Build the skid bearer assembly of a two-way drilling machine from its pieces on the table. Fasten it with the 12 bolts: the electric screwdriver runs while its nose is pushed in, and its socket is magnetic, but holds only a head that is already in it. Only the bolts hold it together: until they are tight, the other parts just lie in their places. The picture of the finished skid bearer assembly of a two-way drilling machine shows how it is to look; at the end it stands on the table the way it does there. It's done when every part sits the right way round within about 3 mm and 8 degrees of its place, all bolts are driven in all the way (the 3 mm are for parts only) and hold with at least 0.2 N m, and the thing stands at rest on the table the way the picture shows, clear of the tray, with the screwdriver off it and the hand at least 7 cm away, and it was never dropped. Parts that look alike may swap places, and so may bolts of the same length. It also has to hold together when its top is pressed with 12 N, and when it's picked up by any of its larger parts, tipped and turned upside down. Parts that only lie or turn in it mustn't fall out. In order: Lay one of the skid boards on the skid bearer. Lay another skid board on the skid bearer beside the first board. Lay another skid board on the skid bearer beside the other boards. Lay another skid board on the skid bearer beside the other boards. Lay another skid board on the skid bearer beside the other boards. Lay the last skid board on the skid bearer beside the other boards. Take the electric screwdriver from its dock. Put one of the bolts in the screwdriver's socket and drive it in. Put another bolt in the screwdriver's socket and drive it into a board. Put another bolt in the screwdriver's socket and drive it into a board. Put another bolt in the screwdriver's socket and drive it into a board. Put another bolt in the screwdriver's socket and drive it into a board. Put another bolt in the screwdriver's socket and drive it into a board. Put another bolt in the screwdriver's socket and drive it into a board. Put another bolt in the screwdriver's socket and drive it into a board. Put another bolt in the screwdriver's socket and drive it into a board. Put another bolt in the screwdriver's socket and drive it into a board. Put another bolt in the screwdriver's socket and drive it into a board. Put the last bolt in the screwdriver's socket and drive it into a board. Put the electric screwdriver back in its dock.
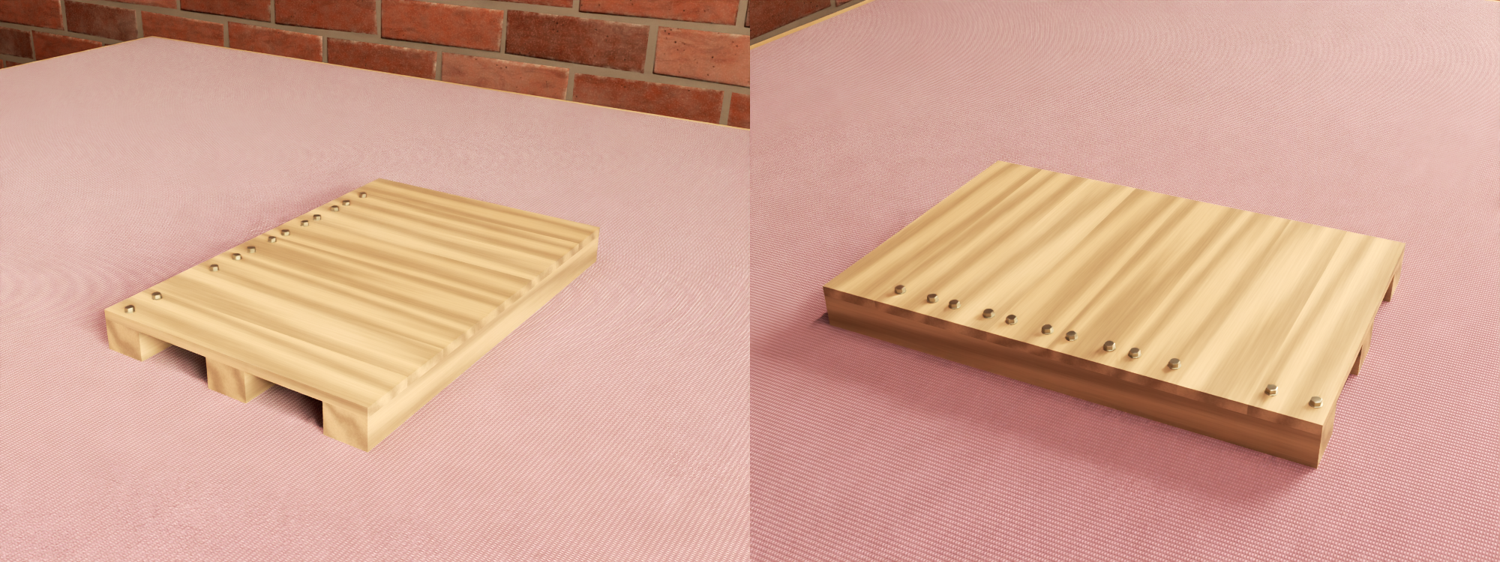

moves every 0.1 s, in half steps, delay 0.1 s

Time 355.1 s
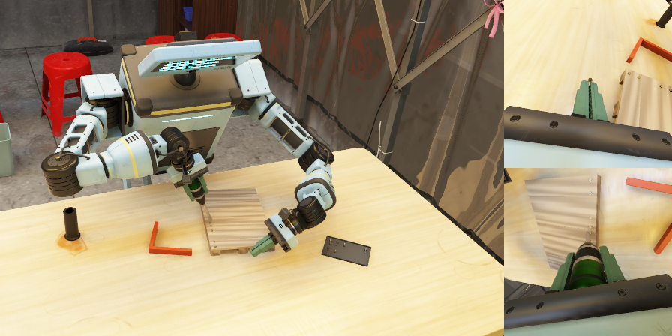C533 R484750594534593515416538461038e396712556 L525775560422550463458500591002e579748656

R548474434
R552478425
R554480421e538486500
R557478420
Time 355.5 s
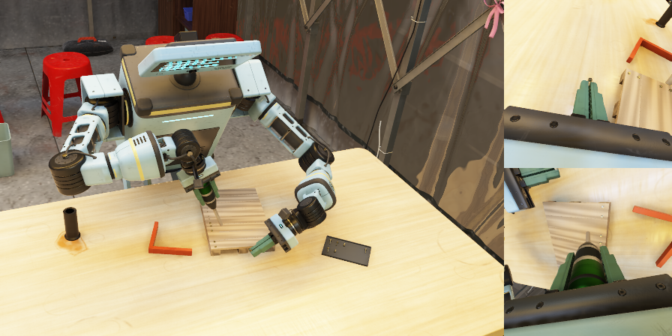C533 R495745580534593516416538461038e403710555 L525775560422550463458500591002e579748656

R558478419
R555480420
R551482427
R544490439e548486507 L500500500
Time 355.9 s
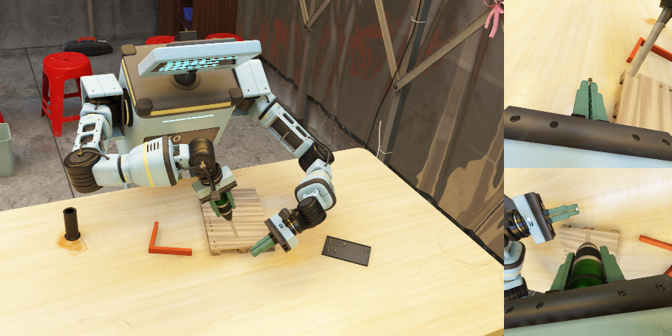C533 R507741562534593516416538461038e414708556 L525775560422550463458500591002e579748656

R534498454
R521504474
R510504489
R502502496500498500500
